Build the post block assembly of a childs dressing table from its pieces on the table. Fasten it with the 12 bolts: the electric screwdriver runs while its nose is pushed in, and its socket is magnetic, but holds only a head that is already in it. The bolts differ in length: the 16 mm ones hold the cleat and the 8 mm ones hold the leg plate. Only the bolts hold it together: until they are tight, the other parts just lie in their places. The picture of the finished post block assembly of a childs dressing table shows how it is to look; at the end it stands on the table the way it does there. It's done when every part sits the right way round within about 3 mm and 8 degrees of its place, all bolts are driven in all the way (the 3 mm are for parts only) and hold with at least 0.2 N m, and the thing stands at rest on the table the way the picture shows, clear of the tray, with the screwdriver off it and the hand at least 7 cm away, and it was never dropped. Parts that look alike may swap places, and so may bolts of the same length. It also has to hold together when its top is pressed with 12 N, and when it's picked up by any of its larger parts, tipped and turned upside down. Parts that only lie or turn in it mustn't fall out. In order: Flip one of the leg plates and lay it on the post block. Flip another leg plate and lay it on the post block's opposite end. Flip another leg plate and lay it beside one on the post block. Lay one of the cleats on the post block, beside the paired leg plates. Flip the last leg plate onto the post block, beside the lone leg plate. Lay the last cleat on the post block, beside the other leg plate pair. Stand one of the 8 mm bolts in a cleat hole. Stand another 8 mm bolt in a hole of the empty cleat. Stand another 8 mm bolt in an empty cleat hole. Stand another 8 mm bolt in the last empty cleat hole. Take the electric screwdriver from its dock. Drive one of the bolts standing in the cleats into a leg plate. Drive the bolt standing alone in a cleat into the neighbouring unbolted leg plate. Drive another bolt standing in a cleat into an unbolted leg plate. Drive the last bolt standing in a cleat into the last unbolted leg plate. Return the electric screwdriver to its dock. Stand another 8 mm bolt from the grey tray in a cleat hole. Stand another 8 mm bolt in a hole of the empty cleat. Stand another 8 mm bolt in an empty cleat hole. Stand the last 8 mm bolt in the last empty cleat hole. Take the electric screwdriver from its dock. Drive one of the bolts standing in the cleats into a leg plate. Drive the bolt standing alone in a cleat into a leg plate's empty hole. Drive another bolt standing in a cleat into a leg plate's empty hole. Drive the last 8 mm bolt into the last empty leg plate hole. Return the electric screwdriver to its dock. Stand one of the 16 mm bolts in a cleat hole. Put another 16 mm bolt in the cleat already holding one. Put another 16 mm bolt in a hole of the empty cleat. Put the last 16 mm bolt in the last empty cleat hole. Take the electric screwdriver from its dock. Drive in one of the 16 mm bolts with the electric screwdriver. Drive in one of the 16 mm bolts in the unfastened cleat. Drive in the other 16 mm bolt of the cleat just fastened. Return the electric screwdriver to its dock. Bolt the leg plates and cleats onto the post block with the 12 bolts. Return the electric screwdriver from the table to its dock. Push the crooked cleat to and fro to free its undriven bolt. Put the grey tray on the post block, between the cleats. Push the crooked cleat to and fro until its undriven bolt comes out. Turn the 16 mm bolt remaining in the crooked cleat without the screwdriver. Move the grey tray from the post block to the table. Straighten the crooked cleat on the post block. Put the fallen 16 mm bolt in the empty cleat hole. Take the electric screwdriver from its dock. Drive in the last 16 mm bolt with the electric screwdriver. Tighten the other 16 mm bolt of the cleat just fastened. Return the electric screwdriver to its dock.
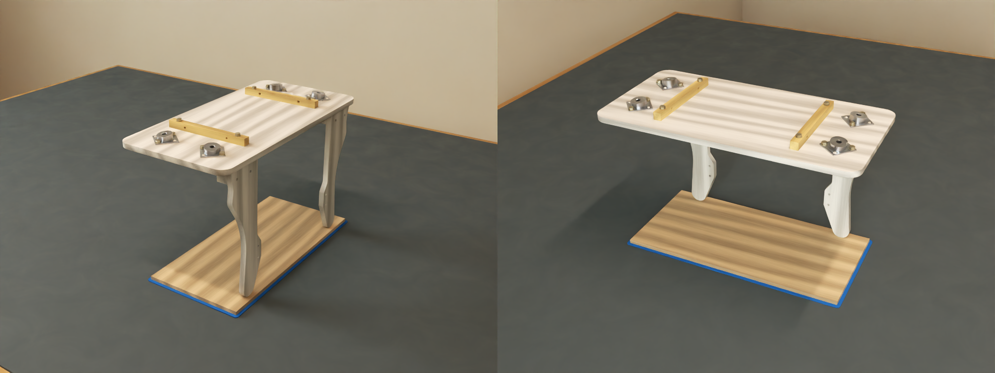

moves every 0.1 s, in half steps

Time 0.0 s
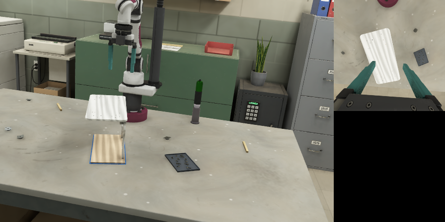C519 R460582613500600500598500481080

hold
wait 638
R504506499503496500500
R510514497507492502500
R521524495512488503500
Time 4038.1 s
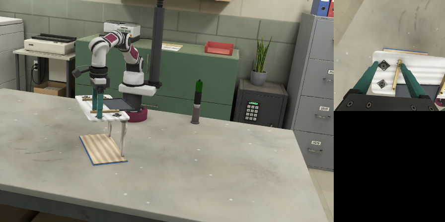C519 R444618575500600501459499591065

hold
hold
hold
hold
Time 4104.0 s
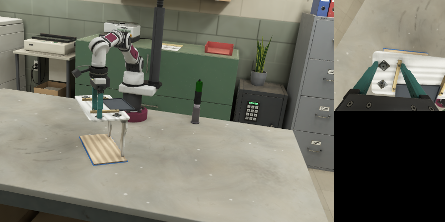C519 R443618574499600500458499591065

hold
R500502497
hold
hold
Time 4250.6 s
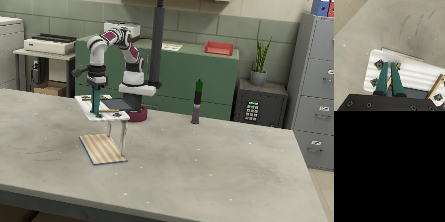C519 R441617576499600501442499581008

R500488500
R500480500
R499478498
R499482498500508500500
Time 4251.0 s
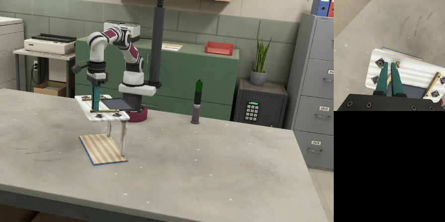C519 R441613576499600501442499582008

R500492500500526500500
R503498498500532500500
R511500494500520500500
R514500492500506500540
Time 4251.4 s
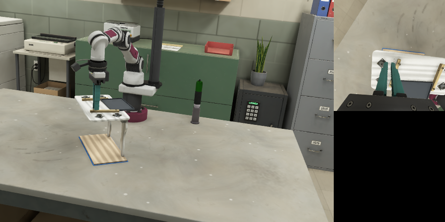C519 R443612576499600501457499590008

R509502496500502500540
R502500499500500500540
R500500500500500500540
R500500500500500500538
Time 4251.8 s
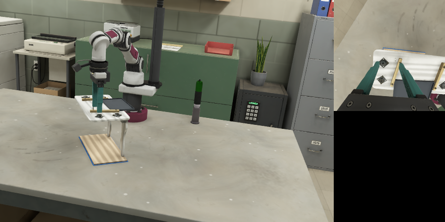C519 R443613575499600501457499590064

hold
hold
hold
R499504498
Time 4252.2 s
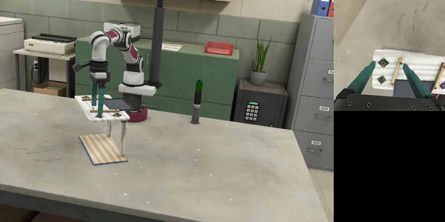C519 R443613575499600501457499590080

R499514498
R500520500
R502520499
R502516499
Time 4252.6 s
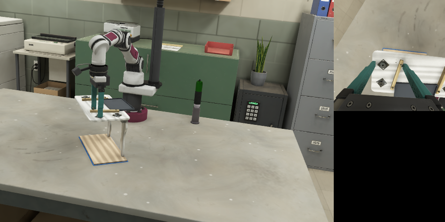C519 R443616575499600501457499590080

R500512500
R500508500
hold
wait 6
R500500500500500500492
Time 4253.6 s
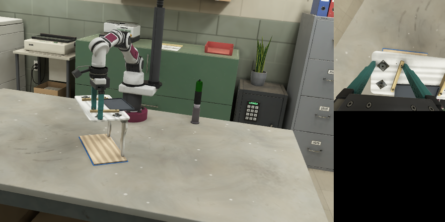C519 R443618575499600501457499590080

hold
hold
hold
R500500500500500500482
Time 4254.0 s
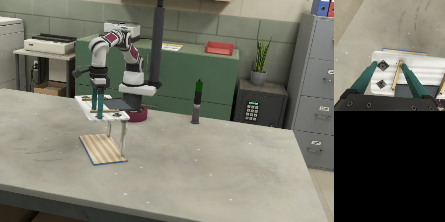C519 R443618575499600500457499590067

hold
R500502503
R501502502
hold
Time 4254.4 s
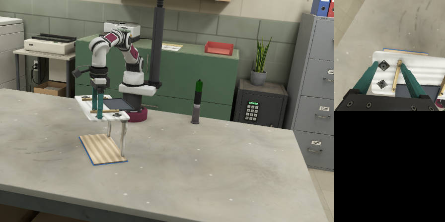C519 R444618574499600500457500590065

R502502499
hold
hold
hold
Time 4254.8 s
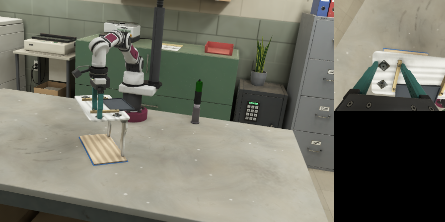C519 R444618574499600500458500591065

hold
hold
hold
hold
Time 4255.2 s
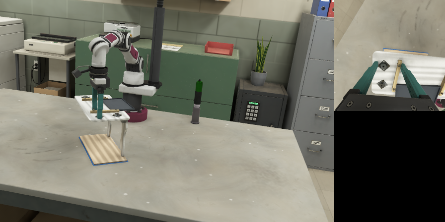C519 R444618574500600500458499591065

hold
hold
hold
hold
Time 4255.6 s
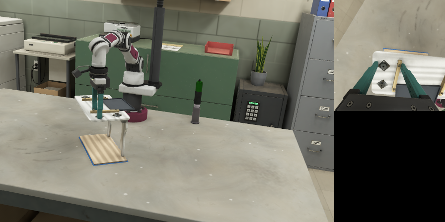C519 R444618574500600500458499591065

hold
R502502499501498502514
R502502499501498502511
hold
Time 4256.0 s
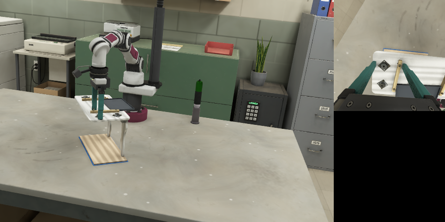C519 R444618574499600500458499591077

hold
R500496500
R500488500
R500480500
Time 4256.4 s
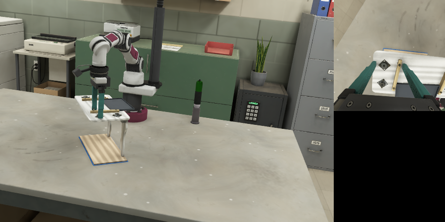C519 R444616574499600501457499590076

R499476498
R499478498500512500500
R500488500500554500500
R500496500500592500484
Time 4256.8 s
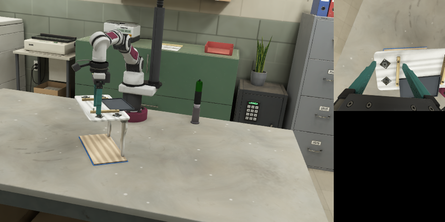C519 R444613574499600501481499598076

R500500500500610500500
R501500502500612500500
R501500502500612500500
R504500509500600500500
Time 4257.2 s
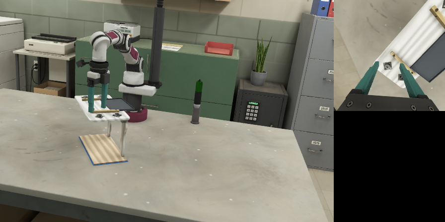C519 R444613574499600501558500582060

R516500535500568500500
R529500563500536500500
R534498579500522500500
R533496585502520499500
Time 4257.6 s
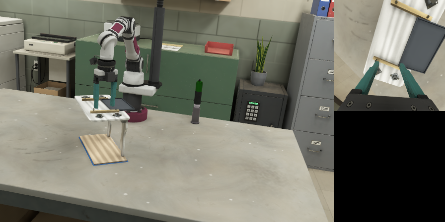C519 R448613585499600500577501564060

R534496587502522499500
R536498585502522499500
R534500587502522499500
R532500583504520499500
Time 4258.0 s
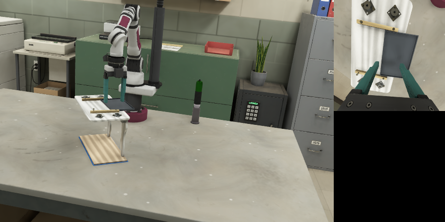C519 R456613606500600499587501549060

R522500556504512499500
R508502521
R501508504
R500516500
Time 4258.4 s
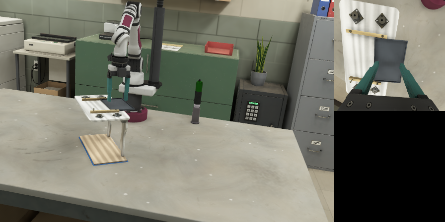C519 R458614610500600500589500546060

R500518500
R499516498
R497512500
R499508498
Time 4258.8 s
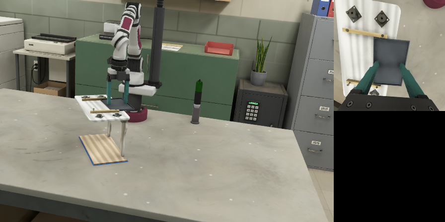C519 R458617610500600501589500546060

R500504500
R500502500
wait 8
R500500500500502500520
hold
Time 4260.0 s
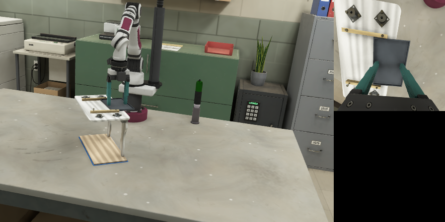C519 R458617610500600501589500546060

R500500500500500500500
hold
hold
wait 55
R496500498500498500500
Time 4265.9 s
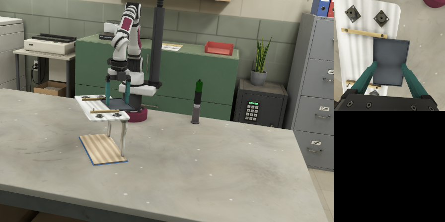C519 R458617610500600501589500546070

R495500496500496500500
R492500496500492500500
R493500498500490500500
R493500498500492500500
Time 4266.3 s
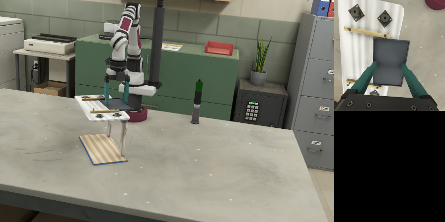C519 R457617610500600501587500549070

R493500498500490500500
hold
hold
hold
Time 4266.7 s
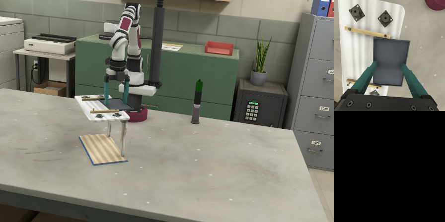C519 R457617610500600501587499549070

hold
hold
hold
hold
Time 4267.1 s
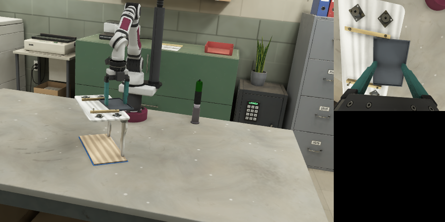C519 R457617610500600501587499549070

hold
hold
hold
hold
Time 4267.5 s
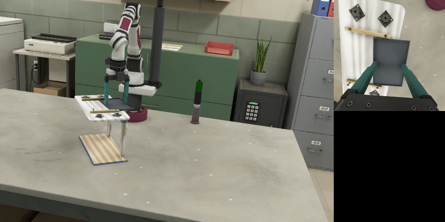C519 R456617610500600501587499549070

hold
R496500498500492500489
hold
hold
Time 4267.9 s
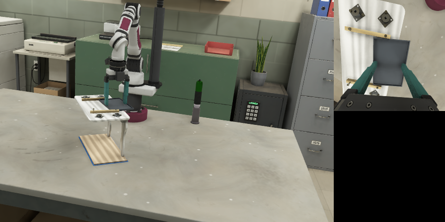C519 R456617610500600501587499549069

hold
hold
R500494500
R501486502
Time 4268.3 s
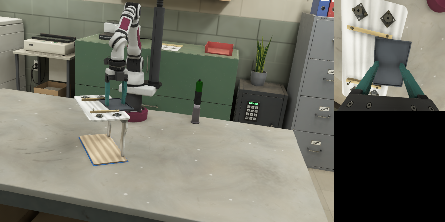C519 R456617609500600501586499552059

R501480502
R500478500500498500500
R499482498500470500500
R500492500500428500460
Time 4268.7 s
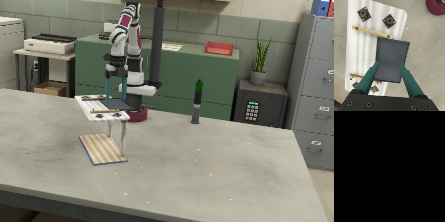C519 R456613610500600501581499559059

R500498500500398500460
R500500500500390500460
R500500500500388500460
R500500500499388498460
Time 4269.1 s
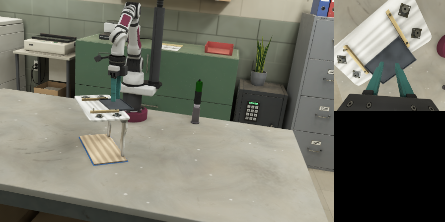C519 R456612609500600501528499596032

R490502480499408498500
R477502449500440500500
R468500429498464501500
R463498420498472501500
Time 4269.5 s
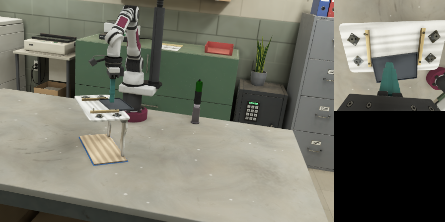C519 R452613601500600502468498595000

R462498419498472501500
R464500417498472501500
R464502417497472500500
R464502417496472501500
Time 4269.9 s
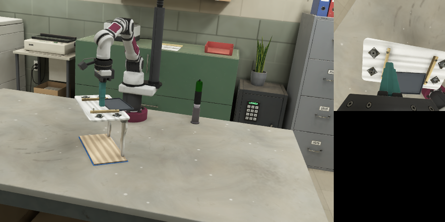C519 R445612584500600502449498586000

R474500437497480502500
R486500468
R496506491497498500500
R499516498
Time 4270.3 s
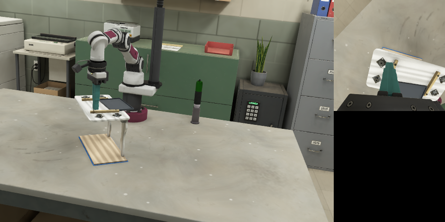C519 R442613576499600501442499581000

R500520500
R502516499
R500510500
R500508500
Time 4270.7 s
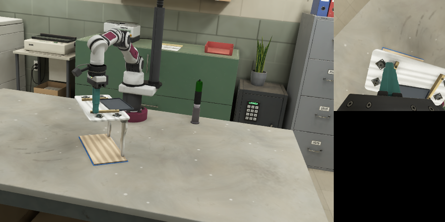C519 R442616576499600501441499581000

R499506498
hold
hold
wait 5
R500500500500500500528
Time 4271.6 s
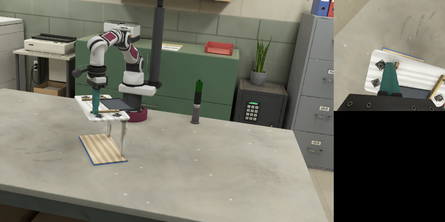C519 R442617576499600501442499581000

hold
R500500503
hold
R502500499500500500500
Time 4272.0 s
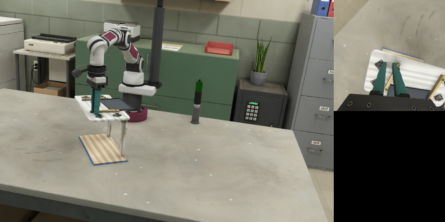C519 R442617576499600501442499581016

hold
hold
hold
hold
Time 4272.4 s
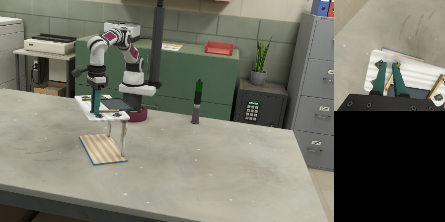C519 R442617576499600501442499582016

hold
hold
hold
hold
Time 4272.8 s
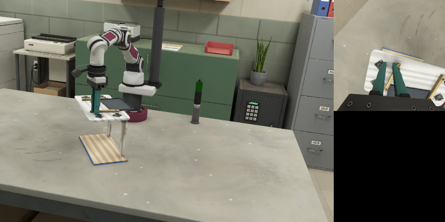C519 R442617576499600501442499582017

hold
hold
hold
hold
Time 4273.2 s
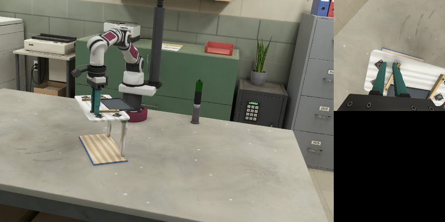C519 R442617576499600501443499582017

hold
hold
hold
hold
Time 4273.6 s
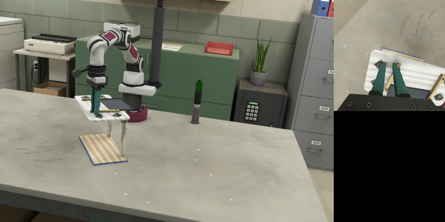C519 R442617576499600501443499582018

hold
hold
hold
hold
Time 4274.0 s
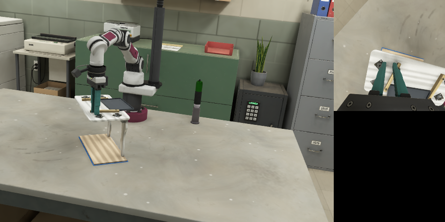C519 R442617576499600501443499582018

hold
hold
hold
hold
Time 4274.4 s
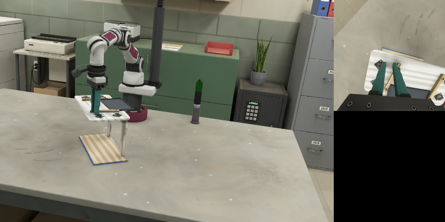C519 R441617576499600501443499582018

hold
hold
hold
hold
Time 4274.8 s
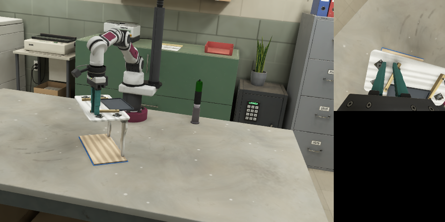C519 R441617576499600501443499582018

hold
hold
hold
hold
